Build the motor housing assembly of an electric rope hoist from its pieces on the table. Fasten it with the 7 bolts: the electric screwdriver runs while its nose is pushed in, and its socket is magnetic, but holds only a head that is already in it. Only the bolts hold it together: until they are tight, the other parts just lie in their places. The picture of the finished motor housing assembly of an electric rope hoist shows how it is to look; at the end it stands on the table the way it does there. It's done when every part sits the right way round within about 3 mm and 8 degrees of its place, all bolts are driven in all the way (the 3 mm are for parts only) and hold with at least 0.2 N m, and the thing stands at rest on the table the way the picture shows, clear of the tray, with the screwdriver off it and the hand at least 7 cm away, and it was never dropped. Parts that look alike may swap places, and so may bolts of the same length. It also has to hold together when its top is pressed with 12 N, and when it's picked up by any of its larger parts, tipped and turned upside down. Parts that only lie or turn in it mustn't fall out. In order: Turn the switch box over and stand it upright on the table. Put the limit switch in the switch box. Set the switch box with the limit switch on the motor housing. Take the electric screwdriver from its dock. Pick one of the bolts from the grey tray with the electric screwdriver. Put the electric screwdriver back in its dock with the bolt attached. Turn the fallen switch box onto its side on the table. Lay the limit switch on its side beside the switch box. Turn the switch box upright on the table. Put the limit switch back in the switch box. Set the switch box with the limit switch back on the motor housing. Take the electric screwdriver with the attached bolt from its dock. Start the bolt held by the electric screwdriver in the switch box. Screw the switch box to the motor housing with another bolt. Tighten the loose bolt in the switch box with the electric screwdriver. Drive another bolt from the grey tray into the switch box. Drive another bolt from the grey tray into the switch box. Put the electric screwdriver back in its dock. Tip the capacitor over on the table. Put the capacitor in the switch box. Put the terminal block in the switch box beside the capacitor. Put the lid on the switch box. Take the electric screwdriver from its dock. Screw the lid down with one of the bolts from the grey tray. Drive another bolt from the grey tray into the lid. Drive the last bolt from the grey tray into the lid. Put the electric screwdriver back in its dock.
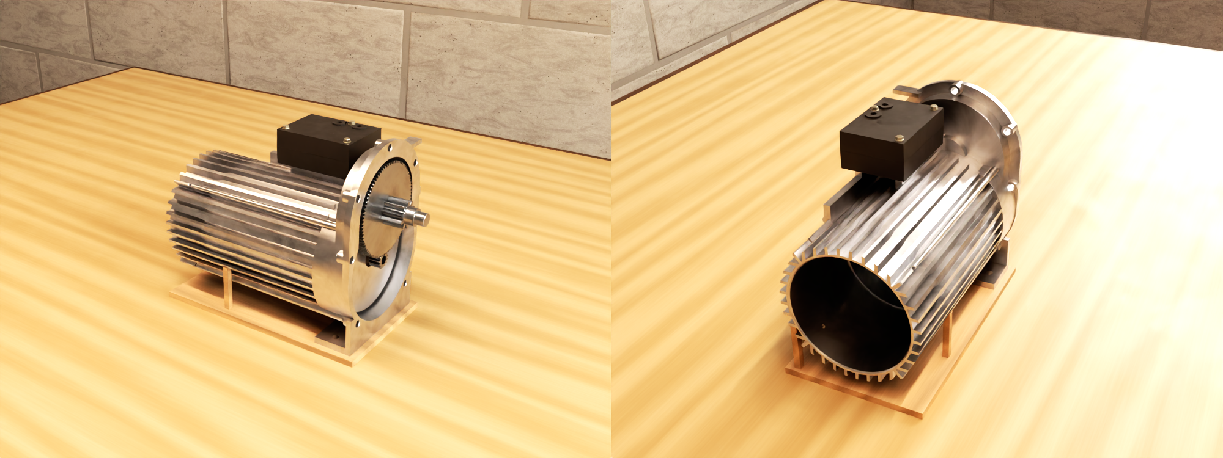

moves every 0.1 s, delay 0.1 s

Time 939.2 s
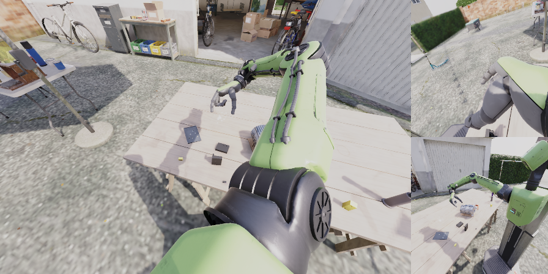C550 R517595367485560421402501520051t515502624i515592625m506544575r490540567e562539340 E452550

R499507499e500506500
R499514500e500515500
R500521500e500522500
R500526501e500526500
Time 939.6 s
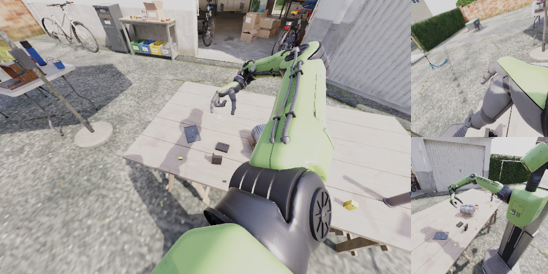C550 R517595367485560421402501520051t515502624i515592625m506544575r490540567e562539340 E452550

R500528500e500529500
R500527500e500530500
R499524500e500528500
R499518501e499523500
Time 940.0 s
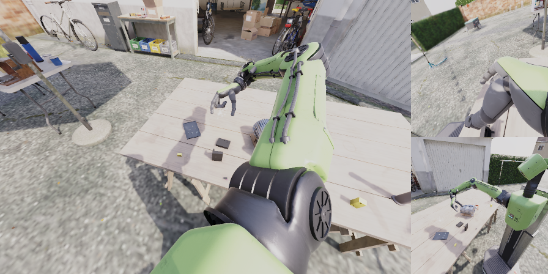C550 R517597367484560421402501520051t515502624i515592625m506544575r490540567e562540340 E452550

R499509501
hold
hold
hold
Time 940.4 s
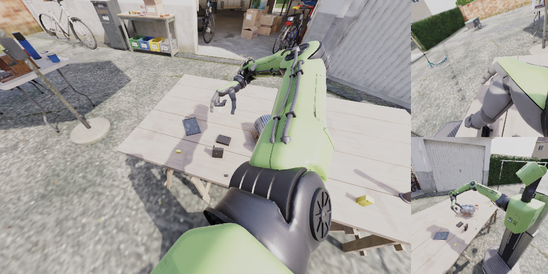C550 R517595367485559421402501519051t515502624i515592625m506544575r490540567e562539340 E452550

hold
hold
R500501500
R500505500
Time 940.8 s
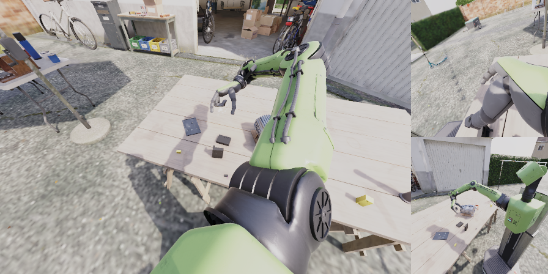C550 R517595367485559421402501520051t515502624i515592625m506544575r490540567e562539340 E452550

R500512499e500513500
R500520500e500520500
R500525500e500525500
R500528500e500529500
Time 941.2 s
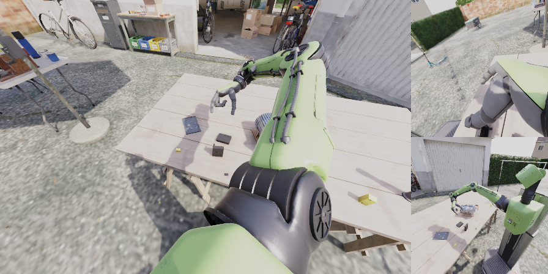C550 R517596367485560421402501520051t515502624i515592625m506544575r490540567e562539340 E452550

R500528500e500530500
R499525501e500529500
R499519501e499525500
R499511501e499518500
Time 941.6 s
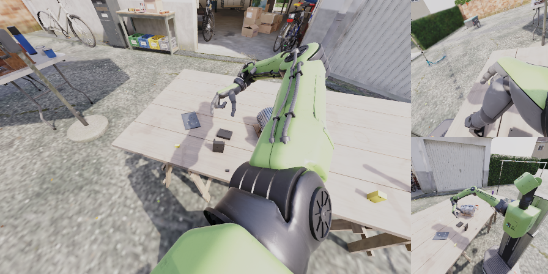C550 R517598366484560422402501520051t515502624i515592625m506544575r490540567e562540340 E452550

hold
R500500500
hold
hold
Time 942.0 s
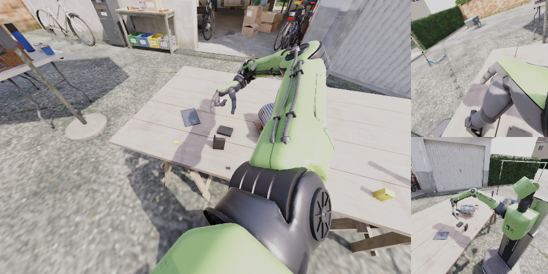C550 R517595367485559421402500519051t515502624i515592625m506544575r490540567e562539340 E452550

hold
hold
R500504499
R500511499e500511500
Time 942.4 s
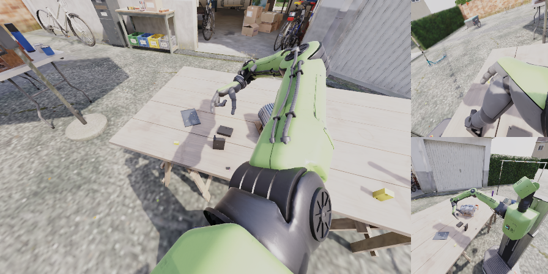C550 R517595367485560421402501520051t515502624i515592625m506544575r490540567e562539340 E452550

R500518500e500520500
R499524501e500526500
R499527501e500528500
R500528500e500530500
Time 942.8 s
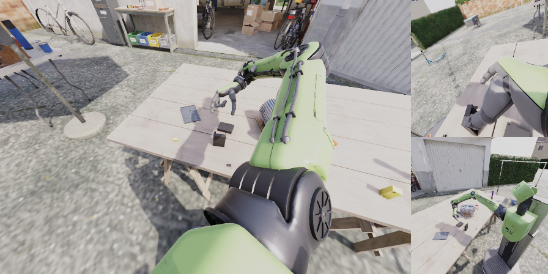C550 R517596367485560421402501520051t515502624i515592625m506544575r490540567e562538340 E452550

R500525500e500530500
R499521501e499526500
R499514501e499520500
hold
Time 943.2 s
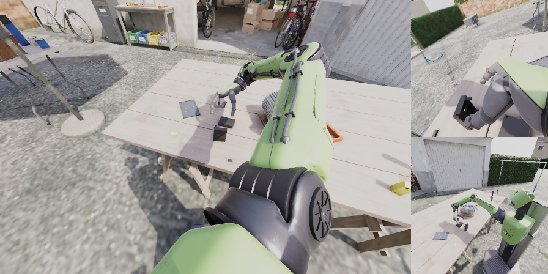C550 R517597367484560421402501520051t515502624i515592625m506544575r490540567e562539340 E452550

hold
hold
hold
hold
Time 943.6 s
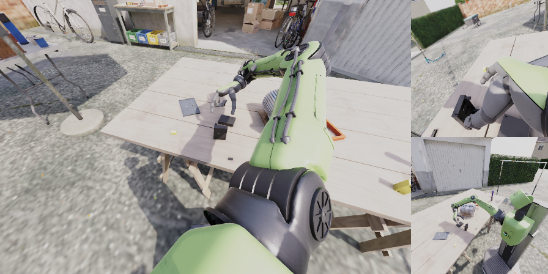C550 R517595367485560421402501520051t515502624i515592625m506544575r490540567e562539340 E452550

hold
hold
hold
hold
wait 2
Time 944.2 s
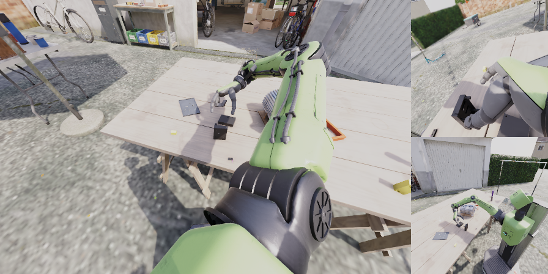C550 R517595367485559421402501520051t515502624i515592625m506544575r490540567e562539340 E452550

hold
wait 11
R499500498500499501500
R498502491498498502500
R498504485496497503500
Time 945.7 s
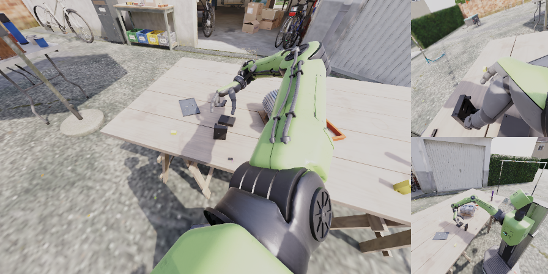C550 R517595366485559421402500519051t515502624i515592625m506544575r490540567e562539340 E452550

R498508485496497502500
R499511487497498501500
R499515490
R499519492
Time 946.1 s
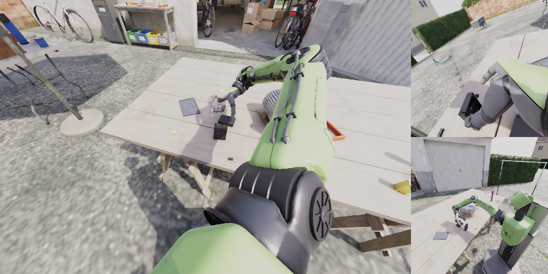C550 R516598360486554417401498515051t515502624i515592625m506544575r490540567e563541340 E452550

R499523494502501499500
R499522496503502499500
R499513498
hold
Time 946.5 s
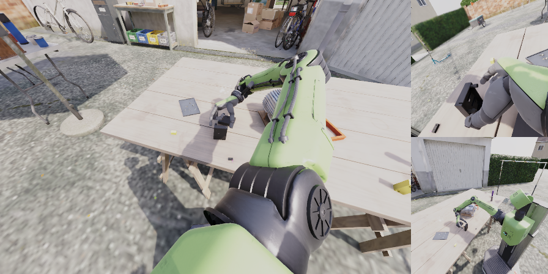C550 R516608357486556418401498516051t515502624i515592625m506544575r490540567e564544340 E452550

R500500501
hold
hold
hold
R499500500500500500500
hold
R500500500
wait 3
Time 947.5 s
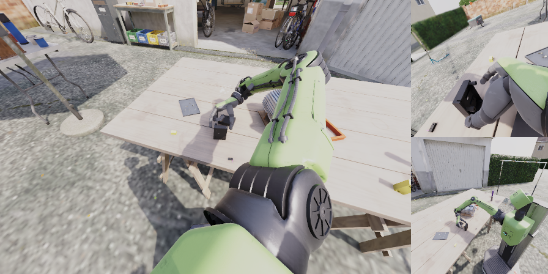C550 R516609357485557419401498517051t515502624i515592625m506544575r490540567e564544340 E452550

hold
hold
hold
hold
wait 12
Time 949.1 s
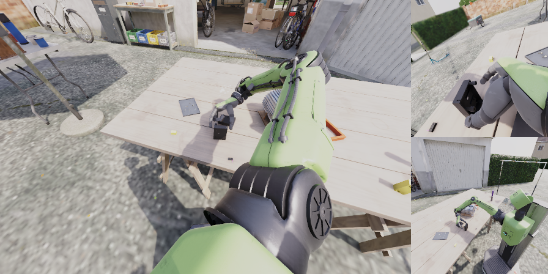C550 R516609357485557419401498517051t515502624i515592625m506544575r490540567e564544340 E452550

hold
hold
hold
hold
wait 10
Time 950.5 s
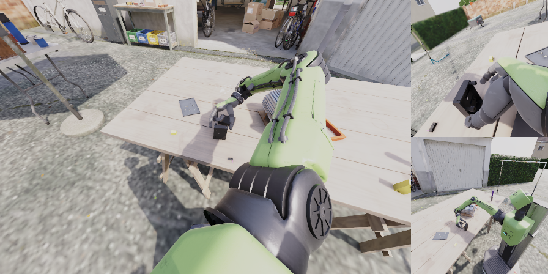C550 R516609357485557419401498517051t515502624i515592625m506544575r490540567e564544340 E452550

hold
hold
hold
hold
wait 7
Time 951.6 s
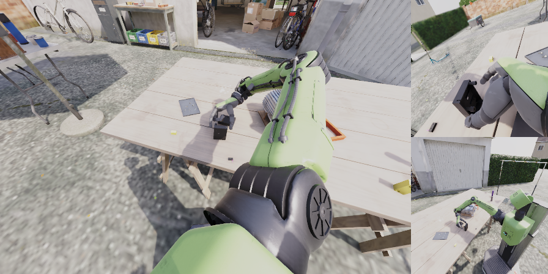C550 R516609357485557419401498517051t515502624i515592625m506544575r490540567e564544340 E452550

R499502497500499500500
R498505492499498501500
R497507490
R498507490498499501500
R499505492
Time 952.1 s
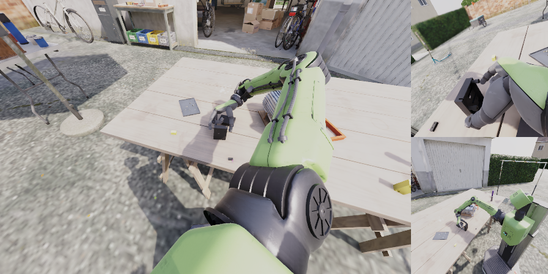C550 R515611355486556418401498515051t515502624i515592625m506544575r490540567e564545340 E452550

R499504495
R499502497
hold
R500500499500500500500
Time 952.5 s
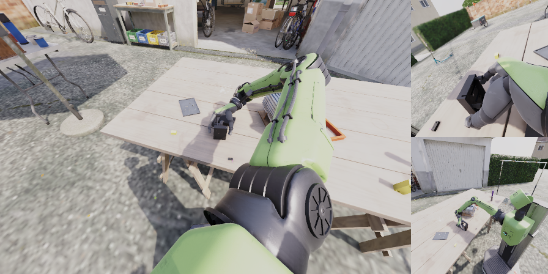C550 R515612352486555417401497515051t515502624i515592625m506544575r490540567e565545339 E452550

hold
hold
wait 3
R500499499
hold
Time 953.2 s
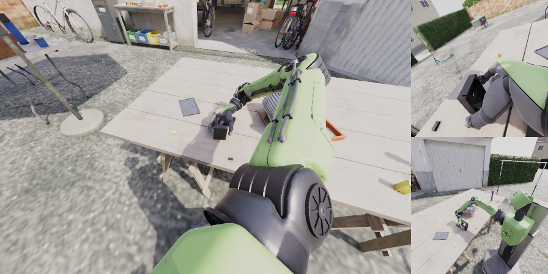C550 R515613352486554417401497515051t515502624i515592625m506544575r490540567e565545339 E452550

hold
hold
hold
Rt500504500i500494500
hold
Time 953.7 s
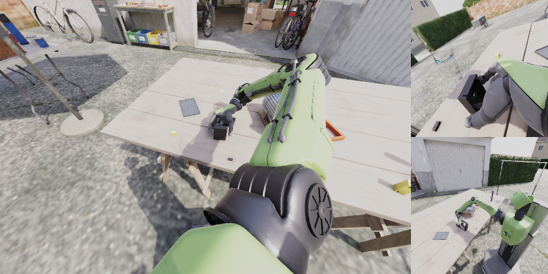C550 R515613352486555417401497515050t515502624i515591625m506544575r490540567e565546339 E452550

Rt500504500i500494500
Rt500504500
Rt500504500i500498500
Ri500496500m500500499r500500499
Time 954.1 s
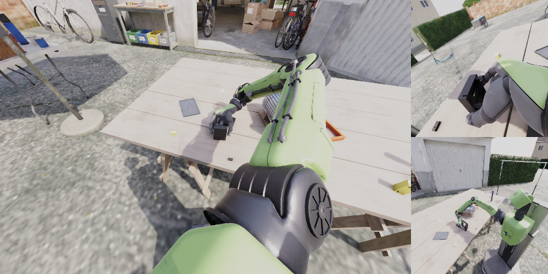C550 R515613352486555417401497515041t515508624i515584625m506544575r490540567e565546339 E452550

Rt500506500i500491500m500500497r500500497
Rt500501500i500501500m499500500r501500500
Rm500500501r500500501
Ri500504500
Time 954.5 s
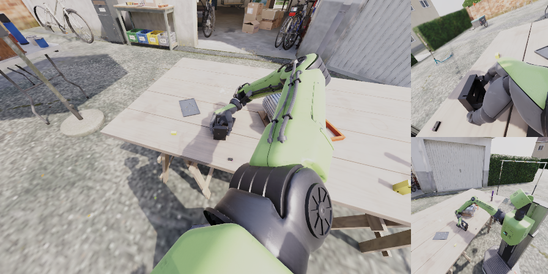C550 R515613352486555417401497515037t515510625i515581625m506544573r490540565e565546339 E452550

Ri500501500
hold
Rt500505500i500495500
hold
Ri500495500
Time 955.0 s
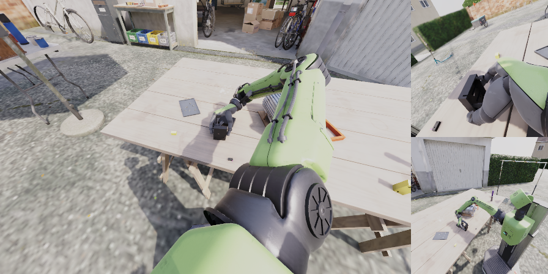C550 R515613352486555417401497515037t515511625i515582625m506544574r490540566e565546339 E452550

Rt500502500i500497500
Rt500507500i500493500m500500497r500500497
hold
R500500500t501508499i501492499m500500497r500500497
Rt500508499i501491499m500500497r500500497
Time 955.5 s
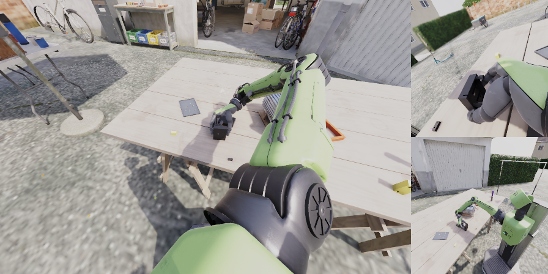C550 R515613352486555417401497515034t515513625i515580626m506544571r490540563e565546339 E452550

Rm500500497
Rt500509499m500500497r500500497
Rm500500497r500501497
Rm500500497
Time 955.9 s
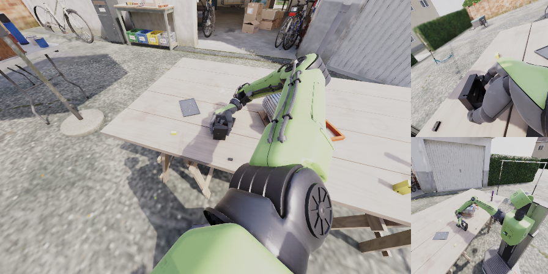C550 R515613352486555417401497515034t515513624i515580625m506544568r490540560e565546339 E452550

R500500500499499500500m500500497r500501498
R500498500m500501498r500501498
R499495501
R499490501499499501500m500501499r500501499
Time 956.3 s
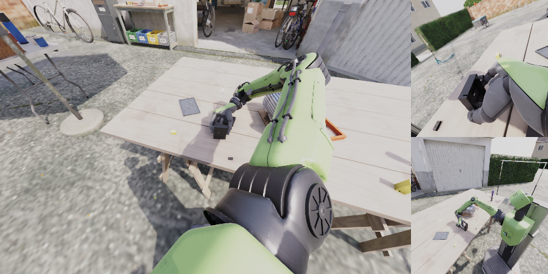C550 R515611352487554417401497514034t515513624i515580625m506544564r490542557e565545339 E452550

R500485500497498502500
R500480500495497502500
R500476501495497502500
R500483500497498501500
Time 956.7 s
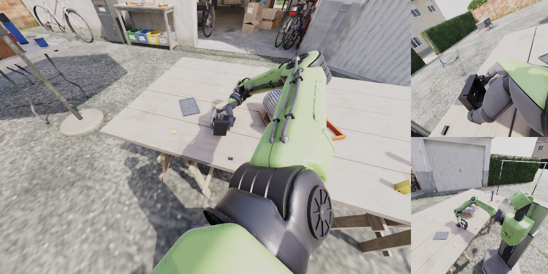C550 R515604352489549414401496511035t515513624i515580625m506545563r490542556e565544339 E452550

R500494499
R500499499t501508499
hold
hold
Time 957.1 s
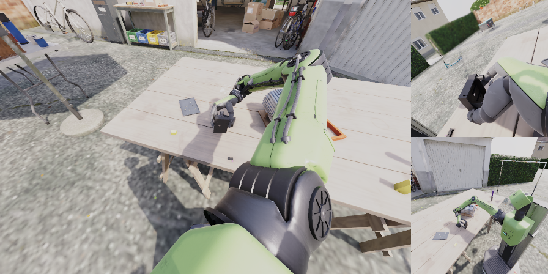C550 R515601352489548413401495509035t515513624i515580625m506545563r490542556e564543339 E452550

hold
hold
hold
hold
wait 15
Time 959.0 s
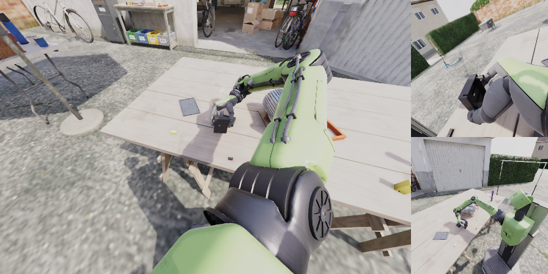C550 R515601352489548413401495510035t515513624i515580625m506545563r490542556e565543339 E452550

hold
hold
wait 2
R500497500
R500491500e500491500
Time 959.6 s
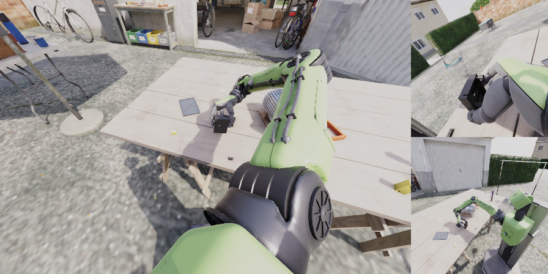C550 R515601352489548413401495510035t515513624i515580625m506545563r490542556e565543339 E452550

R500484499e500484500
R500477499e500477500
R500473499e500473500
R500473499e500472500
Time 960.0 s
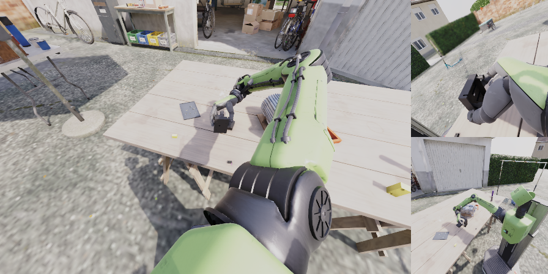C550 R515601352489548413401495509035t515513624i515580625m506545563r490542556e564544339 E452550

R501475499e500473500
R501480499e501476500
R500487498e501484500
hold
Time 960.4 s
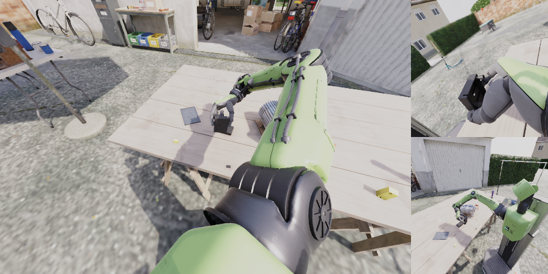C550 R515601352489548413401495509035t515513624i515580625m506545563r490542556e564544339 E452550

R500500500
hold
hold
hold
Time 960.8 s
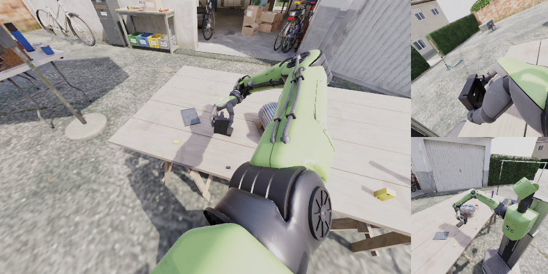C550 R515602352489548413401495510035t515513624i515580625m506545563r490542556e565543339 E452550

hold
R500498500
R500492500e500493500
R500484500e500484500
R500477499e500477500
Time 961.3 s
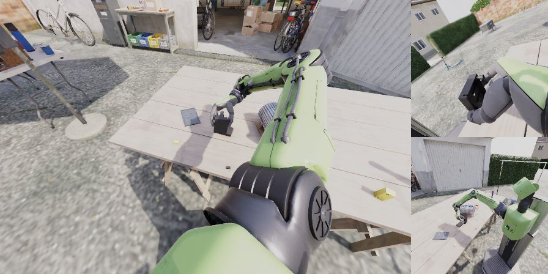C550 R515601352489548413401495510035t515513624i515580625m506545563r490542556e564543339 E452550

R500473499e500473500
R500472499e500471500
R500475499e500472500
R500480498e501476500
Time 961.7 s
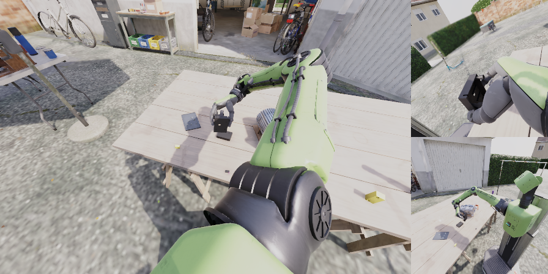C550 R515600353490547413401495509035t515513624i515580625m506545563r490542556e564543339 E452550

R501486498e501482500
hold
hold
hold
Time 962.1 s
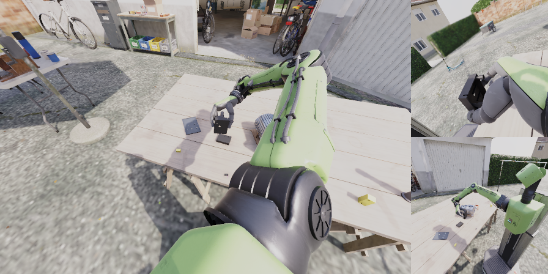C550 R515602352489548413401495510035t515513624i515580625m506545563r490542556e565543339 E452550

R499499501
hold
hold
R500496500
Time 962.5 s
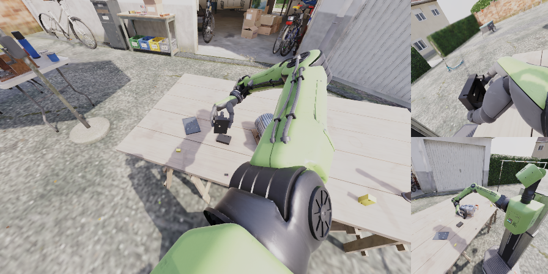C550 R515602352489548413401495510035t515513624i515580625m506545563r490542556e565543339 E452550

R500489500e500490500
R500481500e500482500
R500475499e500476500
R500472499e500473500
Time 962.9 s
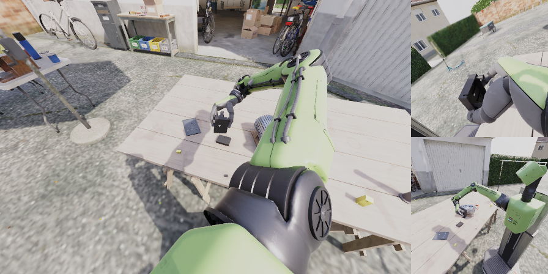C550 R515601352489548413401495510035t515513624i515580625m506545563r490542556e564543339 E452550

R500473499e500472500
R500476499e500473500
R500482498e501478500
R500490498
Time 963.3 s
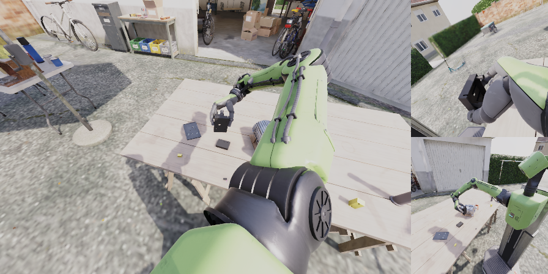C550 R515600353490547413401495509035t515513624i515580625m506545563r490542556e564543339 E452550

hold
hold
R500500501
hold
